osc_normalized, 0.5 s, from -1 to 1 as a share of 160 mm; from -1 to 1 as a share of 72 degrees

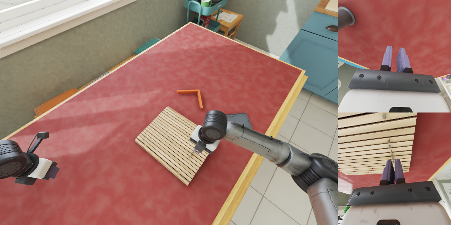R 430 -125 89, -10 14 -99, -59 -81 -5, 6. L 330 420 129, 0 0 -100, -15 -99 0, 16. Base. Head 0 58. Camera 229 0 680, 54 0 -84, 0 -100 0

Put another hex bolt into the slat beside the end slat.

[-0.198, 0.306, -0.063, -0.037, 0.020, 0.661, 1.00, 0.000, 0.000, 0.000, 0.000, 0.000, 0.000, 0.66, 0.000, 0.000, 0.000, 0.000, 0.000]
